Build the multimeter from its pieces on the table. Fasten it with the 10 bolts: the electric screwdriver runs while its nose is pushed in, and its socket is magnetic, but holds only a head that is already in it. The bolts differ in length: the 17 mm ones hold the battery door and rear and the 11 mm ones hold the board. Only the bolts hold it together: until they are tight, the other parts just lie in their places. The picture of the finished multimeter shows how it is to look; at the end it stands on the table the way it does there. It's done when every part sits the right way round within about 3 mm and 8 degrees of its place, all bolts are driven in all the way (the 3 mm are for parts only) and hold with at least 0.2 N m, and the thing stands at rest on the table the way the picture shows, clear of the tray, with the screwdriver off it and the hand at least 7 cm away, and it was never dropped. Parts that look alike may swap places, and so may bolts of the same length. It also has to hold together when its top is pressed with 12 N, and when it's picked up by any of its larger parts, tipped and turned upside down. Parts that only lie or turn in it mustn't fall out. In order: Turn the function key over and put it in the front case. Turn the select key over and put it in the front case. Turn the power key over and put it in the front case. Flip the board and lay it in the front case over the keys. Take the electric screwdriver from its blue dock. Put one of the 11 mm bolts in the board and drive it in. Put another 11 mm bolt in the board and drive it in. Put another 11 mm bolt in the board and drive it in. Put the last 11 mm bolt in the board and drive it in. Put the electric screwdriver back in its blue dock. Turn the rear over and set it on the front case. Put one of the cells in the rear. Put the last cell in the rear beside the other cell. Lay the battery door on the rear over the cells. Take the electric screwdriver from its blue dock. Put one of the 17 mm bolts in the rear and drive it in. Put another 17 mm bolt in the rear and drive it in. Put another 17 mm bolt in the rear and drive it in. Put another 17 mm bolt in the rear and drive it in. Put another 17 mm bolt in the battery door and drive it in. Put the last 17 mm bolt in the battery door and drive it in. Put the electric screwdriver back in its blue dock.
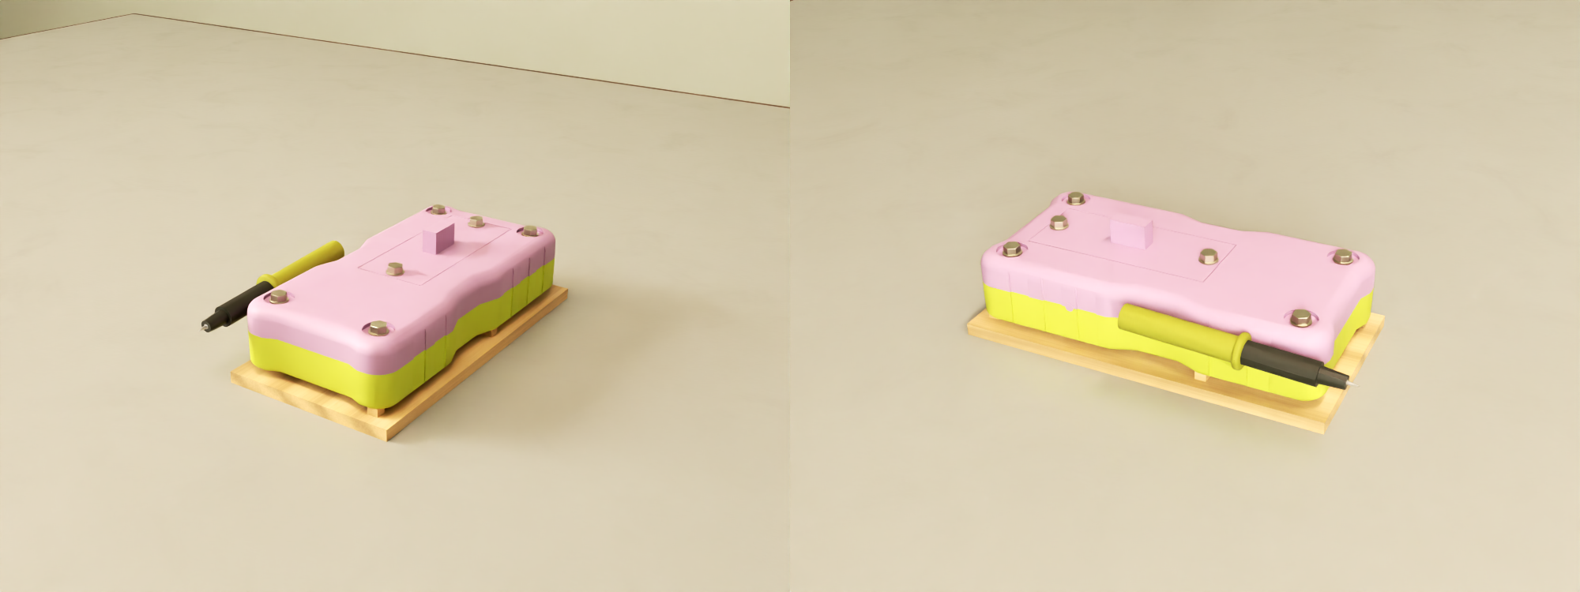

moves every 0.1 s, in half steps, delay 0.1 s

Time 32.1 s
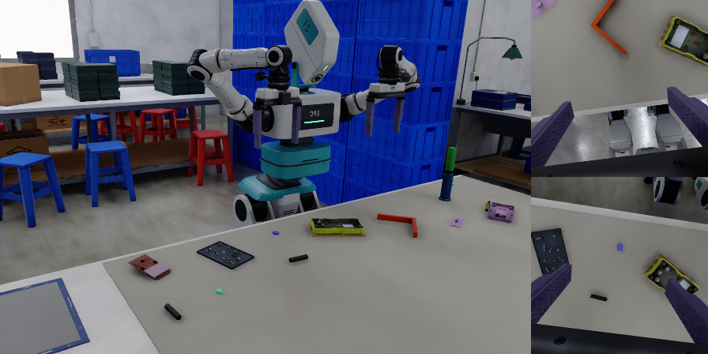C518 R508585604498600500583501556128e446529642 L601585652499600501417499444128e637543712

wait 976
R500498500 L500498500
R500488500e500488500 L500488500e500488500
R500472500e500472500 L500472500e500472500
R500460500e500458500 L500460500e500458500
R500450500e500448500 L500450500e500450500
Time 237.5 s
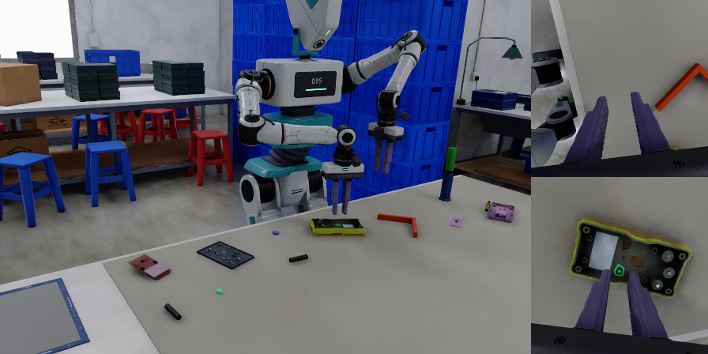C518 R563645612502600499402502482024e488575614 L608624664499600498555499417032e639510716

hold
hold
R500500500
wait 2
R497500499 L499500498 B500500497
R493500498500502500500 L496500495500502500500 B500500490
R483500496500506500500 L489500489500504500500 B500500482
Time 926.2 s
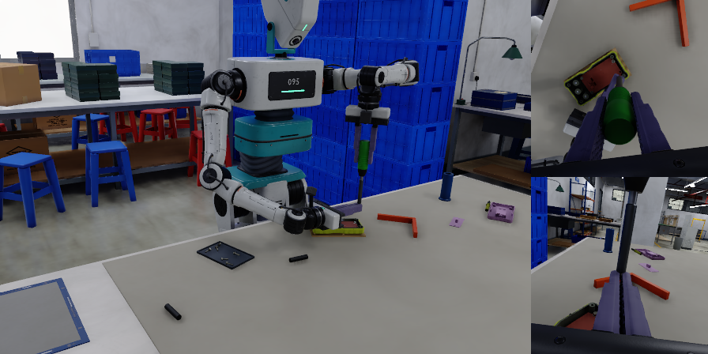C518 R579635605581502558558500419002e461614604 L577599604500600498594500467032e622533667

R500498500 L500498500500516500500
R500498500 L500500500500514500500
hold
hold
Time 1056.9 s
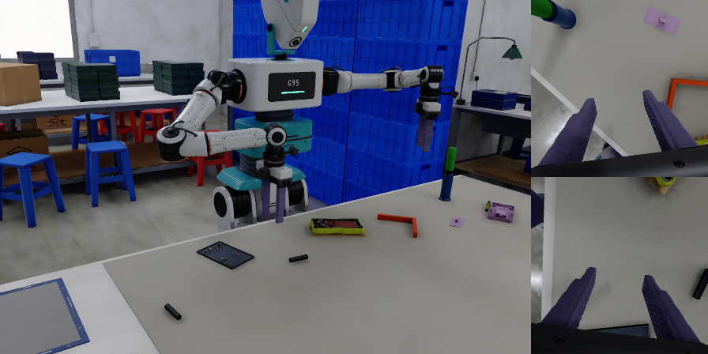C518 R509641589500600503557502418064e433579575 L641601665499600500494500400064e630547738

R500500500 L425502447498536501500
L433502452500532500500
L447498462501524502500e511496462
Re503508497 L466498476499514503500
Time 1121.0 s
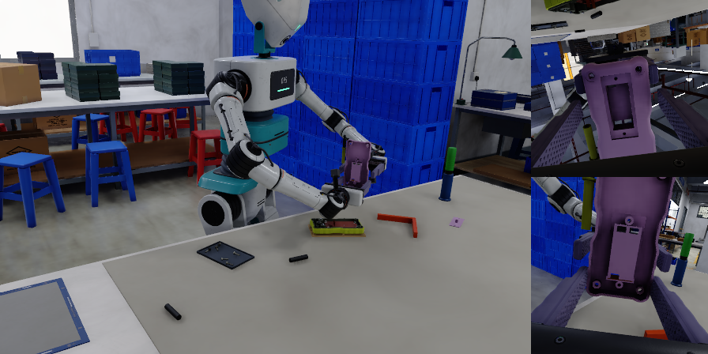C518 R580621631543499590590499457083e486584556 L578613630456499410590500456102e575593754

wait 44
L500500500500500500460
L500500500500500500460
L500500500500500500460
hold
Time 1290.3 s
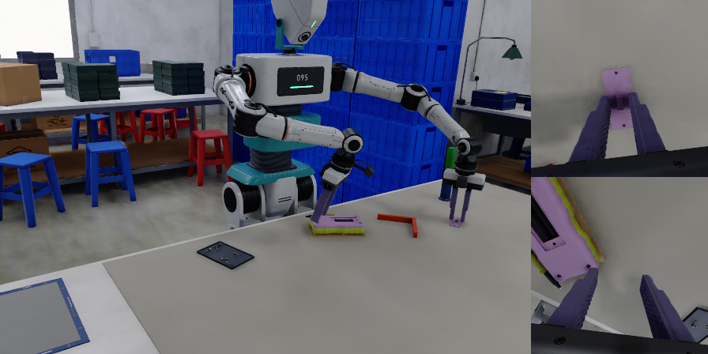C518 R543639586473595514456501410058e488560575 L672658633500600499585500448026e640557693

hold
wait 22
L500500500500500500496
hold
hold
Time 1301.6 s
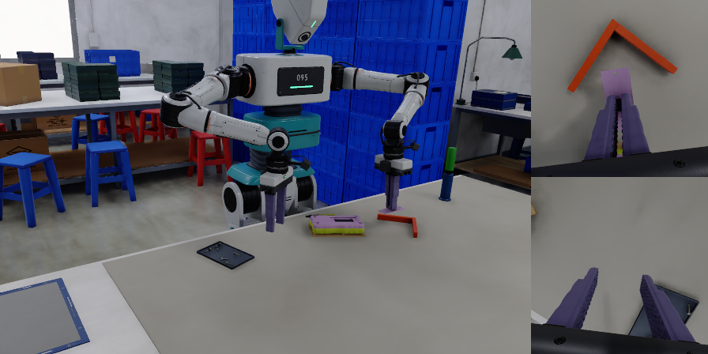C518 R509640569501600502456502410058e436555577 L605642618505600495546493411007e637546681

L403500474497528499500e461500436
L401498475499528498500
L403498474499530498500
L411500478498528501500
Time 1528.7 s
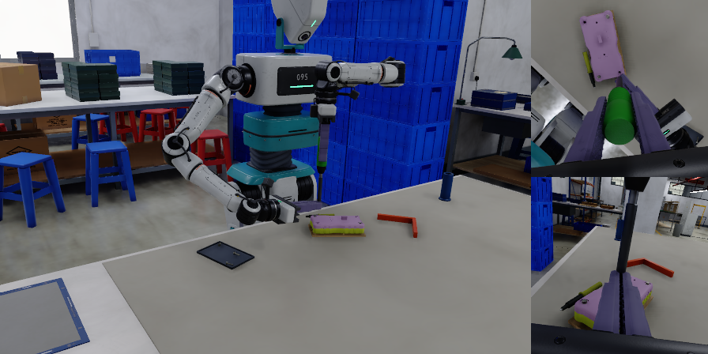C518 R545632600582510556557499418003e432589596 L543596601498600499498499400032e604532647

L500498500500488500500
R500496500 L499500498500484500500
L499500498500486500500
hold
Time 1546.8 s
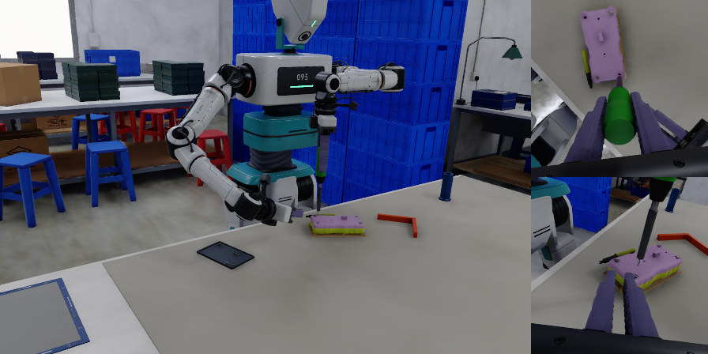C518 R527637592552538577583499444012e439581586 L542605600498600500507500400032e604537646

R441524467463448516500 L500514500
R440522465460448513500 L500504500
R440522465460448506500
R443522461461448504500
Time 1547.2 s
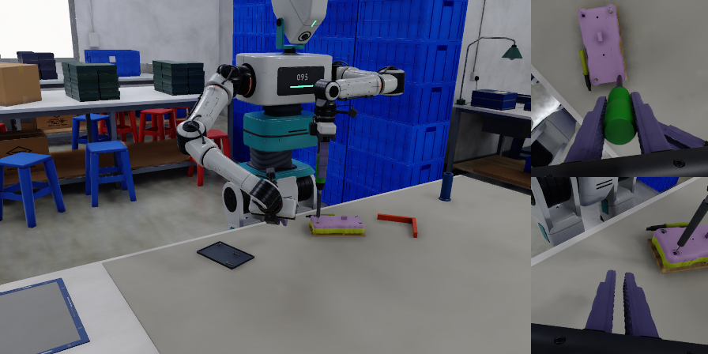C518 R514642586515564575598500480012e447575580 L542609601498600500507500400032e604539646

R444520459460448500500
R448518457460448496500
R450518457461448493500
R452518456462448489500e458470503
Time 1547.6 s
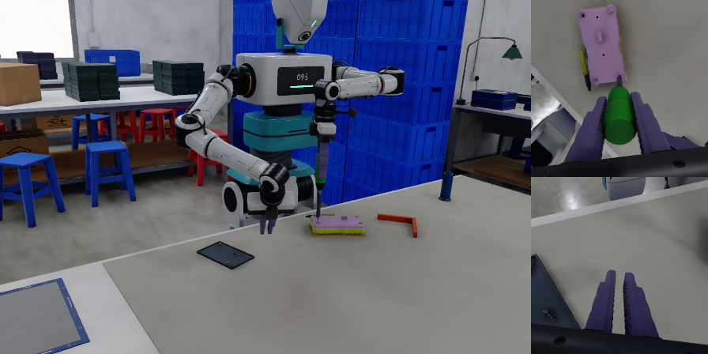C518 R501647578489584553598500520012e445570578 L542609600498600500507500400032e604539646

R454518455464450484500
R454516457467450480500
R458516460468450478500
R462514461470450477500
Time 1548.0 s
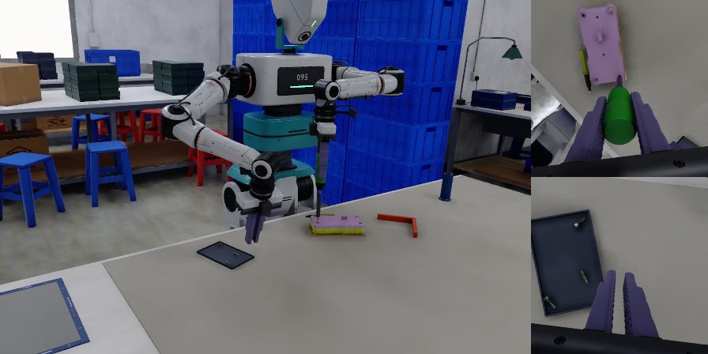C518 R490651568484596522583501556012e433564580 L542609601498600500507500400032e604539646

R468510467477460479500
R476506477485472482500
R487504488492484490500
hold
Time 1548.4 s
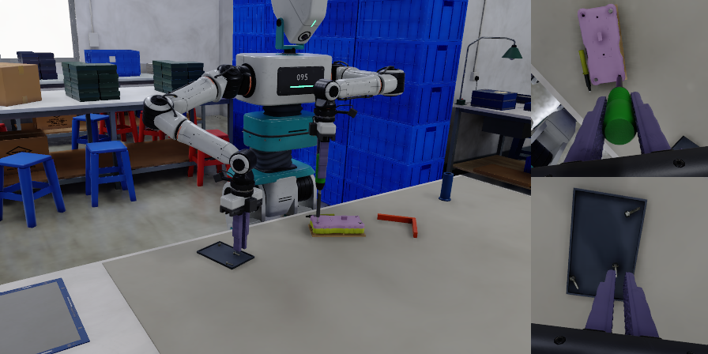C518 R482653561497600501562502578012e420558587 L542609601498600500507500400032e604539646

hold
hold
hold
hold
hold
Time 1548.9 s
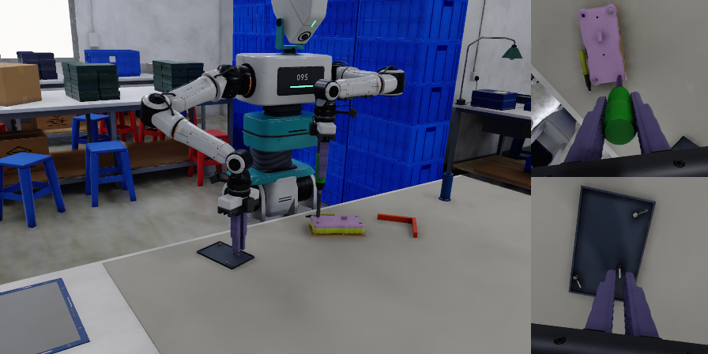C518 R481654561498600500560502580012e419558588 L542609601498600500507500400032e604539646

hold
hold
hold
hold
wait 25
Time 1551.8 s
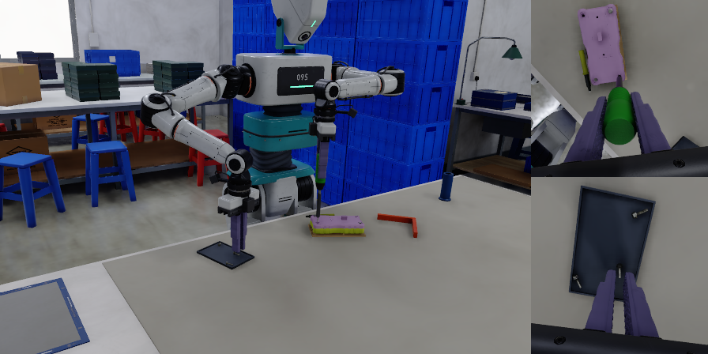C518 R481654561498600500560502580012e419558588 L542609601498600500507500400032e604539646

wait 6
L500500500
L502500499
L502502499
L502504499
L500504500
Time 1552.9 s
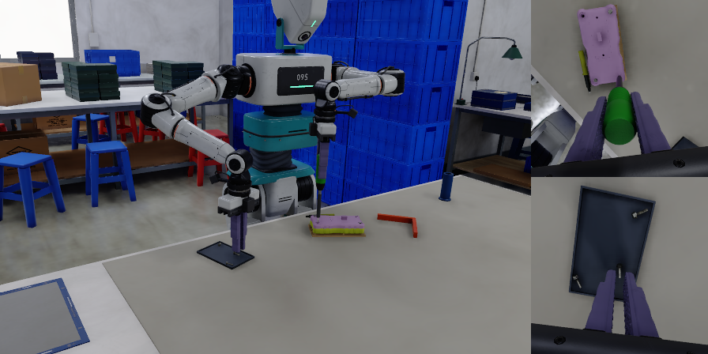C518 R481654561498600500560502580012e419558588 L543610600498600500507500400032e604539646

L499502498
L499502498
L500502500
L499502503
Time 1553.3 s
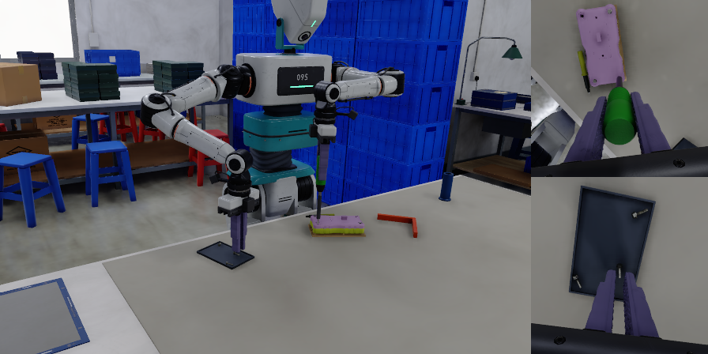C518 R481654561498600500560502580012e419558588 L543611600498600500507500400032e604540646

hold
L500502500
hold
L500502500500500500500
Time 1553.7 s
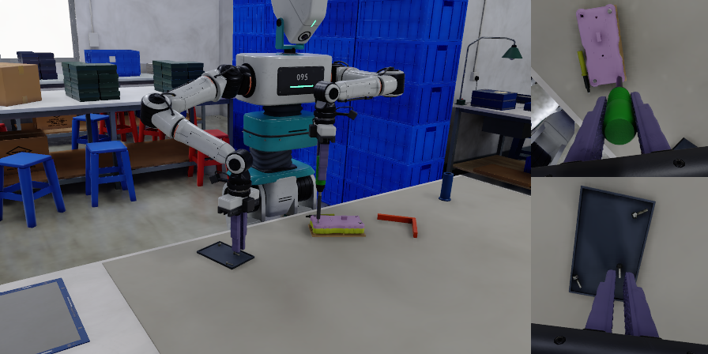C518 R481654561498600500560502580012e419558588 L543611600499600499507499400032e604540646

hold
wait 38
L500500500
L500498500
hold
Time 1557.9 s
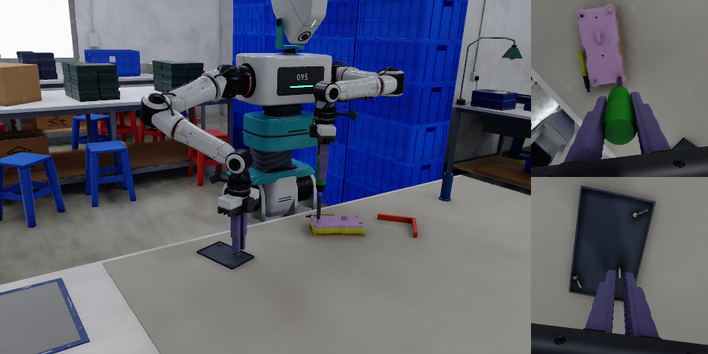C518 R481654561498600500560502580012e419558588 L543611600499600499507499400032e604540646

L498496501
hold
L498498501
L500500500
L500502500
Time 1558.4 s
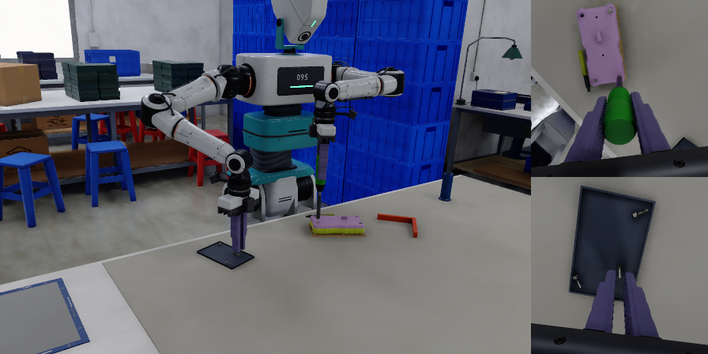C518 R481654561498600500560502580012e419558588 L542611600499600499507500400032e604540646

L500504500
hold
hold
hold
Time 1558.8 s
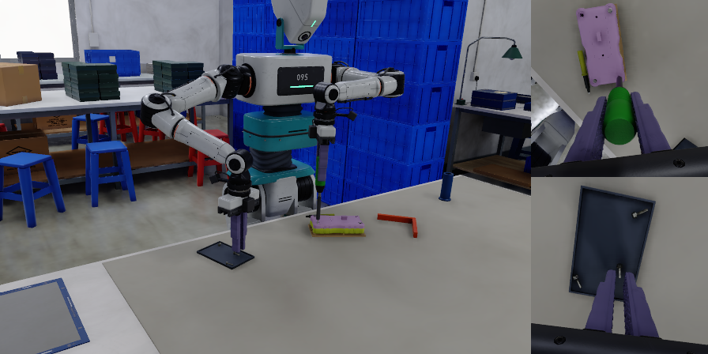C518 R481654561498600500560502580012e419558588 L542612600499600499507500400032e604540646

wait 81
R500502500500496500500
R500510500500490500500
R500516500500488500500
R500518500500492500500
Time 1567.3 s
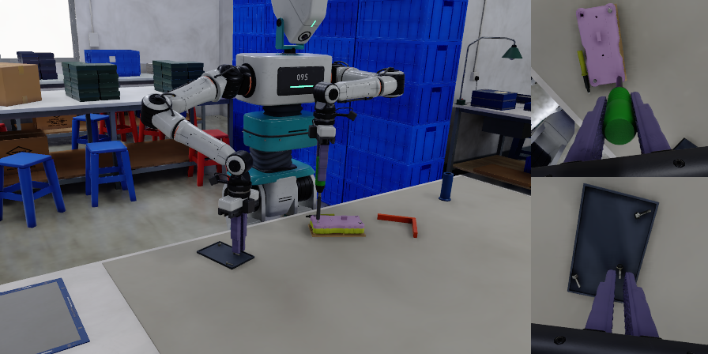C518 R481655561498600500557502582012e419558587 L542612600499600499507500400032e604540646

R502516499500496500500
R502514499
hold
hold
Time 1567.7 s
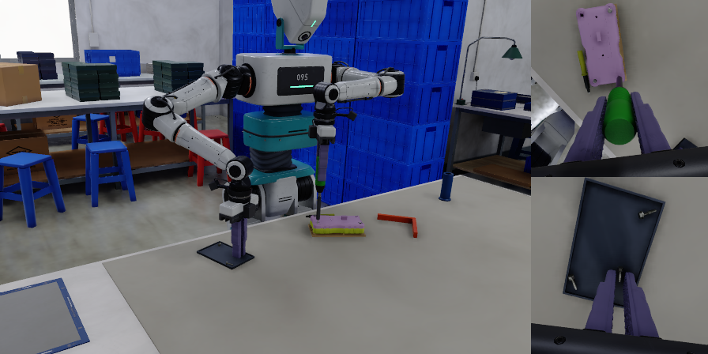C518 R481659561498600500554501584012e421560587 L542612600499600499507500400032e604540646

R500502500
hold
hold
hold
hold
R500500500500500500496
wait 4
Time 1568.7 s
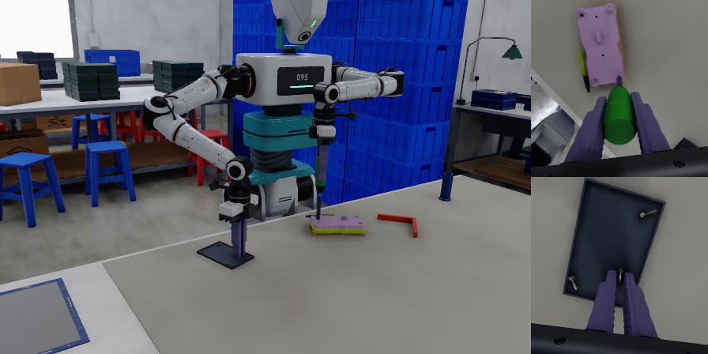C518 R481659561498600499554502584006e421560587 L542612600499600499507500400032e604540646

R500500500500500500497
hold
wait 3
R500500500500500500504
hold
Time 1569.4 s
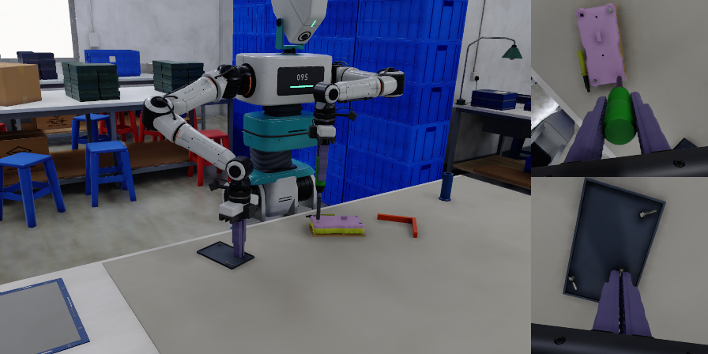C518 R481659561498600499554502584003e421560587 L542612600499600499507500400032e604540646

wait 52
R500498500
R500486500
R505472502501504502500
R524460508505514509500
R546456515514528516500
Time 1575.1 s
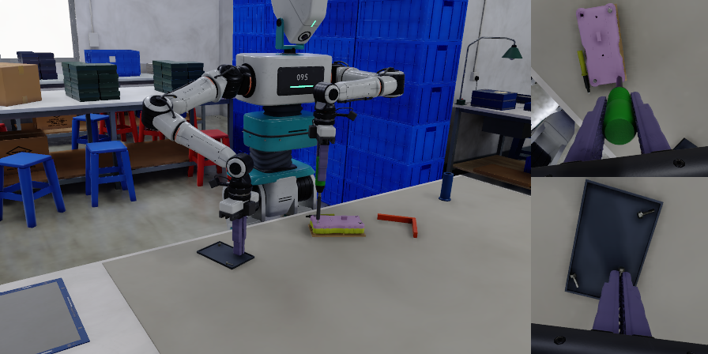C518 R482655561497600500555502583003e420559587 L542612600499600499507500400032e604540646

R570458523524542525500
R588462529528550528500
R594462535531552527500
R596460539534554524500
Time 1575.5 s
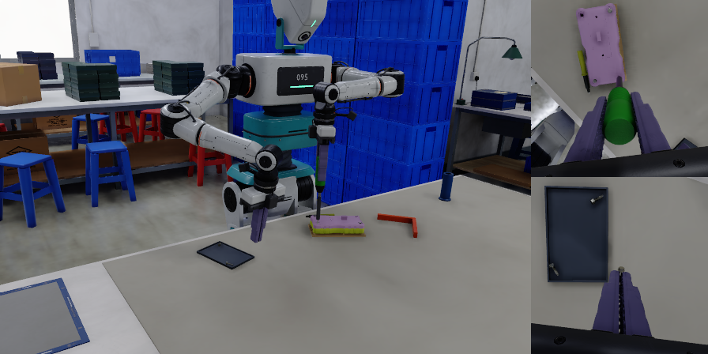C518 R497646565484597518577501564003e439564578 L542612600499600499507500400032e604540646

R598458538537554518500
R601458537537554514500
R603460536540554511500
R604466538539552507500
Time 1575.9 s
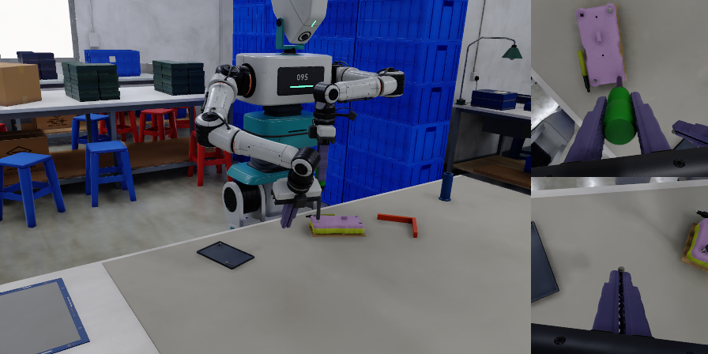C518 R520636573485584551596501528003e464568574 L542612600499600499507500400032e604540646

R598480547532546501500
R590498558525542499500
R585514569520538497500
R585522573518534496500
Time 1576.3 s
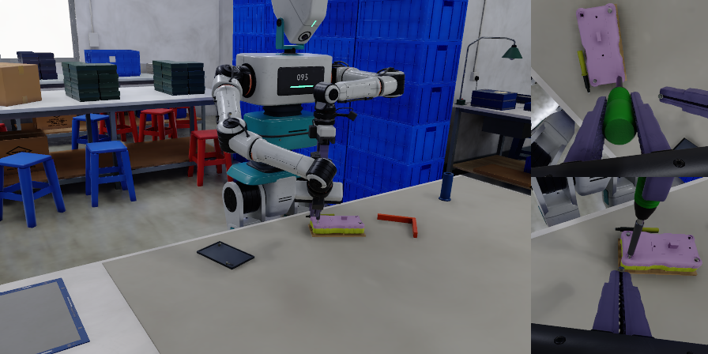C518 R542631583505568573600501493003e477573577 L542612600499600499507500400032e604540646

R583524574518532496500
R580524573515532494500
R573524565512530493500
R559526550511524494500
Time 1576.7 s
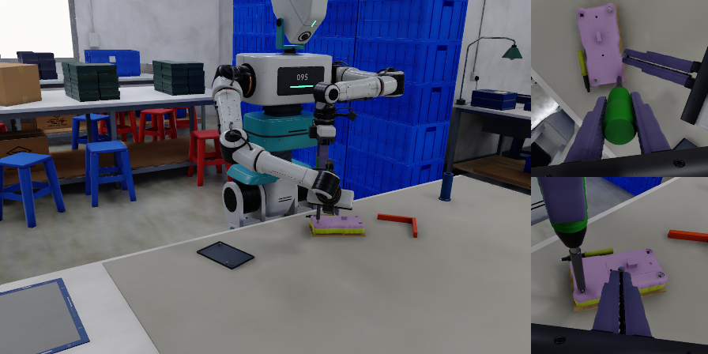C518 R560636599525557578595501469003e477583582 L542612600499600499507500400032e604540646

R534532528507514495500
R512534510
R503530501499502498500
R500522500
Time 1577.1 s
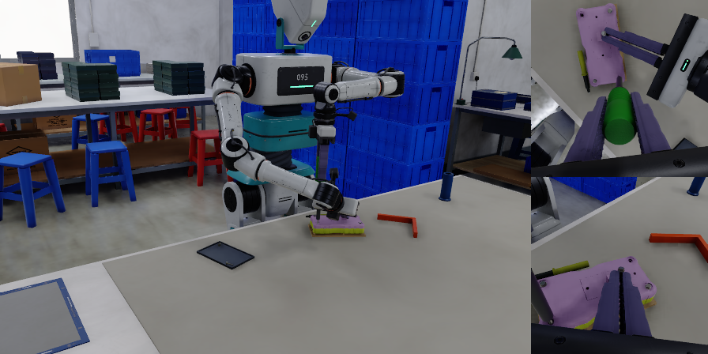C518 R569643605536552578591501458003e478589586 L542612600499600499507500400032e604540646

R499514498
R499510498
hold
hold
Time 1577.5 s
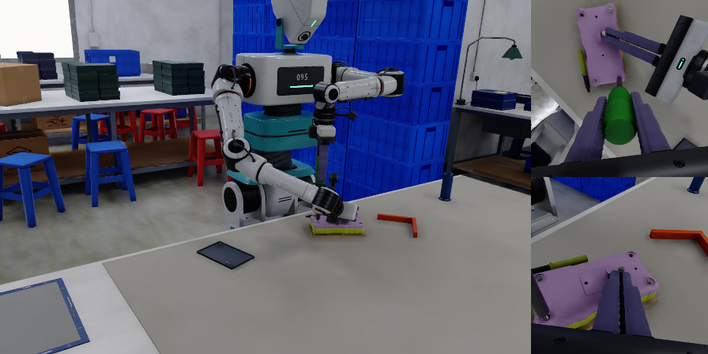C518 R569645605536551578591500458003e479589587 L542611600499600499507499400032e604540646

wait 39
L502500499
L502504499
L500510500
L500512500
